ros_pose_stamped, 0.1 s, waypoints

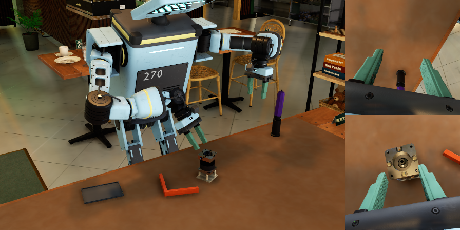R 449 -32 144, 52 26 -81, 41 -91 -4, 50. L 425 273 287, 1 -1 -100, -99 -13 -1, 62. Camera 1559 -826 870, -78 47 -40, 52 86 -1
right_pose: {position: {x: 0.4490, y: -0.0323, z: 0.1442}, orientation: {x: -0.932, y: -0.193, z: -0.295, w: 0.081}}
right_gripper: {position: 0.0505}
left_pose: {position: {x: 0.4252, y: 0.2725, z: 0.2875}, orientation: {x: 0.752, y: -0.659, z: 0.007, w: 0.002}}
left_gripper: {position: 0.0617}

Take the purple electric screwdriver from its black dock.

right_pose: {position: {x: 0.4573, y: -0.0385, z: 0.1855}, orientation: {x: -0.954, y: -0.076, z: -0.217, w: 0.194}}
right_gripper: {position: 0.0845}
left_pose: {position: {x: 0.3981, y: 0.3549, z: 0.2867}, orientation: {x: 0.844, y: -0.535, z: 0.013, w: 0.012}}
